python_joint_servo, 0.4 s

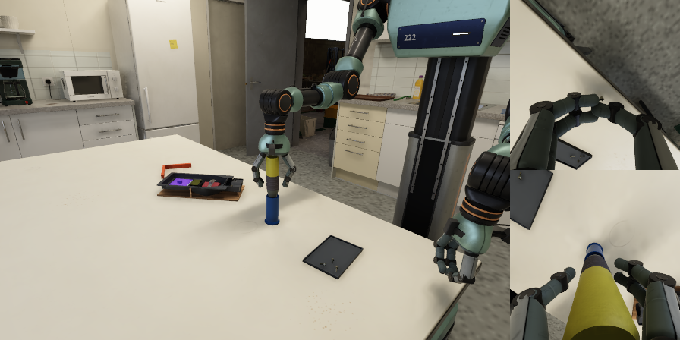R joints 32 -4 58 -2 -88 47, 590 -194 895, 4 3 -100, 71 -71 1, 56, tips 0 -37 145, 12 36 146, -12 35 146. L joints 18 6 63 12 -81 -143, 508 260 811, 0 -12 -99, 76 64 -8, 0, tips 0 4 129, 12 -3 130, -12 -2 129. Torso joints 868. Base. Camera 1120 375 1221, -59 -73 -35, -78 63 0
right.servo_j([0.552, -0.073, 1.018, -0.039, -1.531, 0.821])
right.gripper.move(0.056)
right.move_thumb(0.000, -0.037, 0.145)
right.move_index(0.012, 0.036, 0.146)
right.move_middle(-0.012, 0.035, 0.146)
left.servo_j([0.317, 0.100, 1.097, 0.206, -1.417, -2.500])
left.gripper.move(0.000)
left.move_thumb(0.000, 0.004, 0.129)
left.move_index(0.012, -0.003, 0.130)
left.move_middle(-0.012, -0.002, 0.129)
torso.move(0.868)
base.move(0.000, 0.000, 0.000)

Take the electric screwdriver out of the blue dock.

right.servo_j([0.638, -0.078, 0.865, -0.054, -1.529, 0.834])
right.move_index(0.012, 0.035, 0.146)
right.move_middle(-0.012, 0.036, 0.146)
left.servo_j([0.317, 0.099, 1.098, 0.205, -1.418, -2.498])
left.move_thumb(0.000, 0.000, 0.126)
left.move_index(0.012, 0.001, 0.128)
left.move_middle(-0.012, 0.001, 0.128)
